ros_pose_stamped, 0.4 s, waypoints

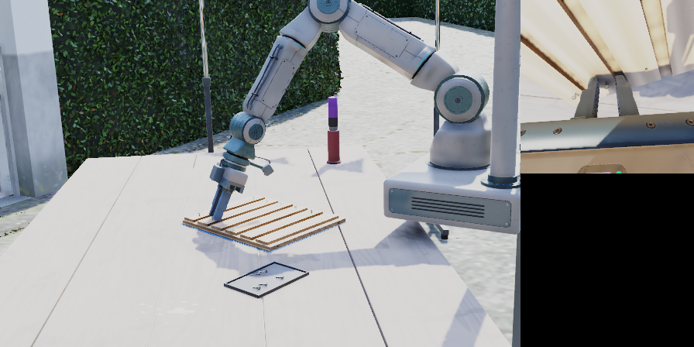R 566 314 32, 25 34 -91, -81 59 0, 20. Base. Camera -453 1706 574, 52 -82 -25, -85 -53 -4
pose: {position: {x: 0.5661, y: 0.3143, z: 0.0324}, orientation: {x: -0.441, y: 0.872, z: 0.097, w: 0.191}}
gripper: {position: 0.0201}
base: {forward: 0.0000, left: 0.0000, turn_left: 0.000}

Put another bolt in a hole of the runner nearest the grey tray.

pose: {position: {x: 0.5657, y: 0.3145, z: 0.0357}, orientation: {x: -0.443, y: 0.871, z: 0.097, w: 0.191}}
gripper: {position: 0.0160}
base: {forward: -0.0001, left: 0.0000, turn_left: 0.000}
